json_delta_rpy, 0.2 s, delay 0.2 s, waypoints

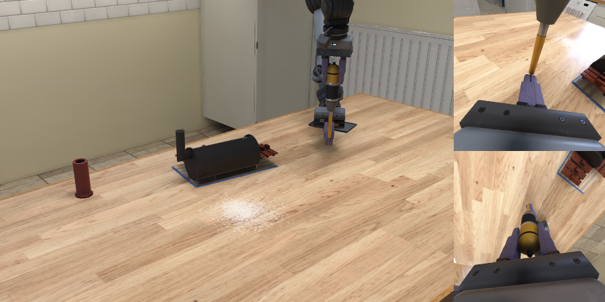R 481 0 262, -6 10 -99, -86 -52 0, 35. L 472 10 67, 59 -68 -43, -76 -65 -1, 0. Base. Camera 1435 -1183 647, -71 59 -38, 64 77 -1

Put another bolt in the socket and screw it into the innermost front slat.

{"right": {"position": {"x": 0.3, "y": 0.5, "z": -0.3}, "rotation": {"roll": -0.1, "pitch": 0.4, "yaw": -0.1}, "grip": 0.00}, "left": {"position": {"x": 0.1, "y": 0.2, "z": 0.5}, "rotation": {"roll": -0.2, "pitch": 0.2, "yaw": -0.2}}, "base": {"forward": 0.0, "left": -0.2, "turn_left": 0.0}}
